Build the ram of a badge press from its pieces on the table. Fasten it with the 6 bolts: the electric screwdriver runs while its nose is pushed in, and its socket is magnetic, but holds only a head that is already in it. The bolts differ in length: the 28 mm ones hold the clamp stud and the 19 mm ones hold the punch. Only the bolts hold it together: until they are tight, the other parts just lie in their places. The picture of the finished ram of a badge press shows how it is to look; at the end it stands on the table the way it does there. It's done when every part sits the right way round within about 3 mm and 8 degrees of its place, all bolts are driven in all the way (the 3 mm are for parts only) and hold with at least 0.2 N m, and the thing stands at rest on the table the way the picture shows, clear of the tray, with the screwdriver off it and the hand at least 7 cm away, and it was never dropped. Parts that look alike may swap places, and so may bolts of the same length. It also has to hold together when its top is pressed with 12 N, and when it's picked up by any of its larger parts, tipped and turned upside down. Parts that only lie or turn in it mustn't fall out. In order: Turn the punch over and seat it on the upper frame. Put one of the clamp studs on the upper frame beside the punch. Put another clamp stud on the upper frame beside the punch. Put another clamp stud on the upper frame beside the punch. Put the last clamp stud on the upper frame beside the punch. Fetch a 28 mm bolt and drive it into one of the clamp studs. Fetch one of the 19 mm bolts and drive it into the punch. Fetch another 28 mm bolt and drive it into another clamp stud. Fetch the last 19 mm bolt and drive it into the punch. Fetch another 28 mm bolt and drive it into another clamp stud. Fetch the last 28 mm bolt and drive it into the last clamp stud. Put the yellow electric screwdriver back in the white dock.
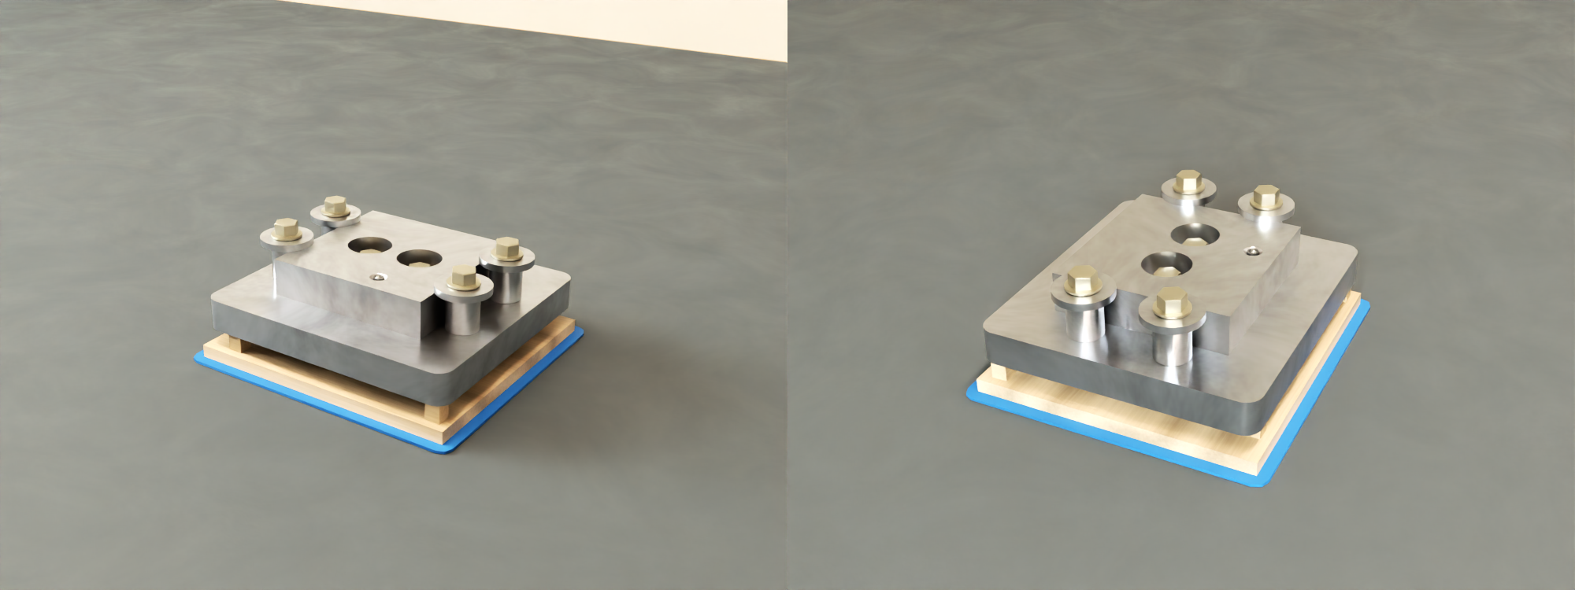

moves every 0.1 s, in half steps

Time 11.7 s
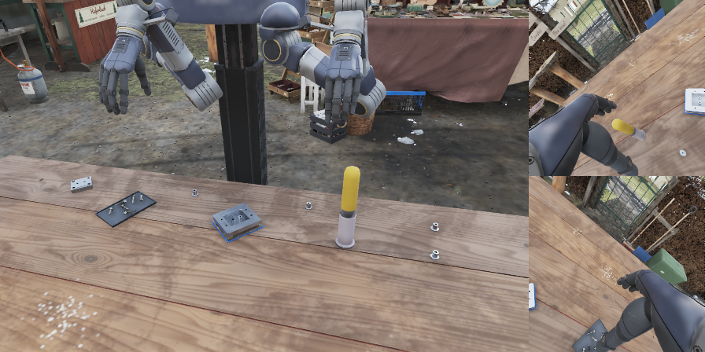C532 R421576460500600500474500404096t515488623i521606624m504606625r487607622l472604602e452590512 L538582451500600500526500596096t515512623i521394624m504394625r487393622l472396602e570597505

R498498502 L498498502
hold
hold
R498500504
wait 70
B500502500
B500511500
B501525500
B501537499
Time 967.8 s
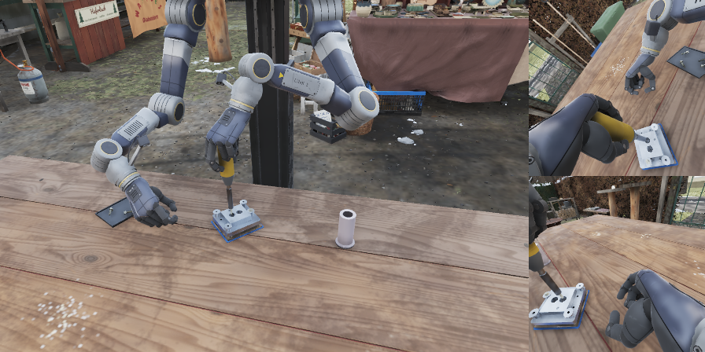C532 R439647438565575516525500403011t517529606i517566608m506544574r490540566l479539560e420610529 L473614447503600504571495570028t516476624i522432624m506432623r490457556l479458551e558595481

hold
Lt501475492
hold
hold
hold
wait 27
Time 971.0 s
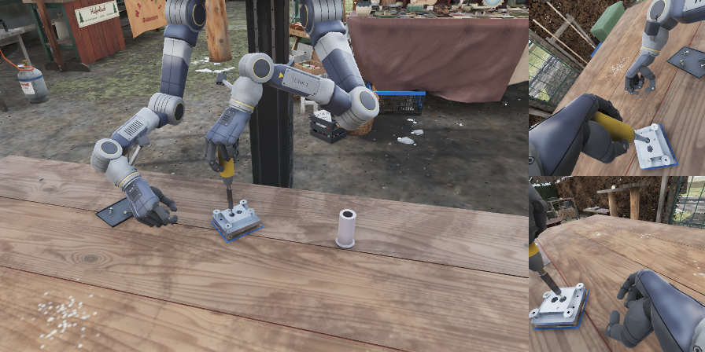C532 R439647438565575516525500403011t517529606i517566608m506544574r490540566l479539560e420610529 L473614447503600504571495570028t515476624i522432624m506432623r490457556l479458551e558595481

hold
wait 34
L500498504
L500500504
L500500504
L502502504
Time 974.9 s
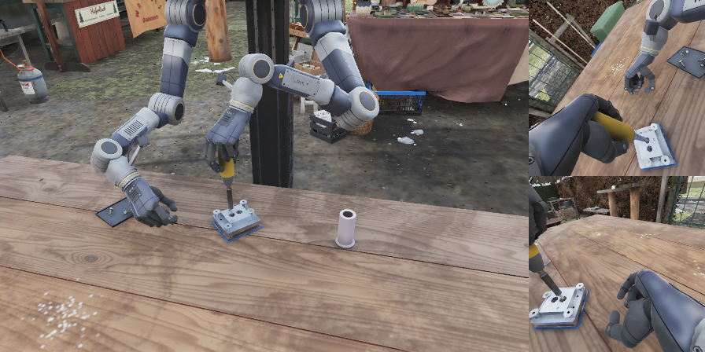C532 R439647438565575516525500403011t517529606i517566608m506544574r490540566l479539560e420610529 L473614447503600504571495570028t515476624i522432624m506432623r490457556l479458551e558596481

L503508506
L503512506
L500510502
L500506500
L500504502
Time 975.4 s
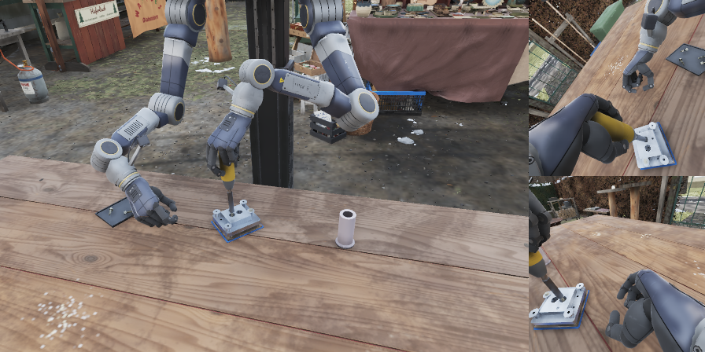C532 R439647438565575516525500403011t517529606i517566608m506544574r490540566l479539560e420610529 L473618447503600503571495570028t515476624i522432624m506432623r490457556l479458551e559597483

L500502504
hold
hold
Lt502475492
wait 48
L500498502
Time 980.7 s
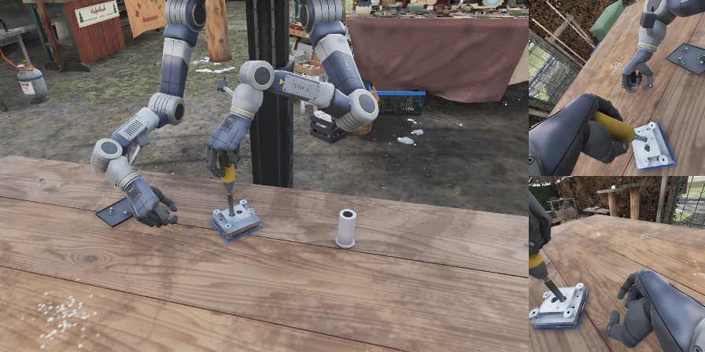C532 R439647438565575516525500403011t517529606i517566608m506544574r490540566l479539560e420610529 L473618447503600503571495570028t515475624i522432624m506432623r490457556l479458551e559598483

L500500502
L500502502
L502502502
L502504502
L500506502
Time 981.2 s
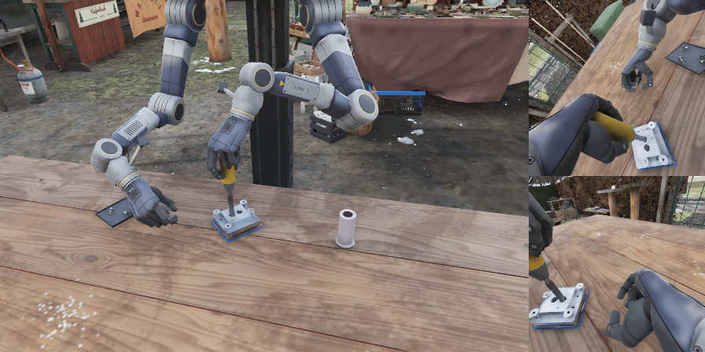C532 R439647438565575516525500403011t517529606i517566608m506544574r490540566l479539560e420610529 L473620447503600503571495570028t515475624i522432624m506432623r490457556l479458551e559598484

L500504502
hold
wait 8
Lt503475492
hold
hold
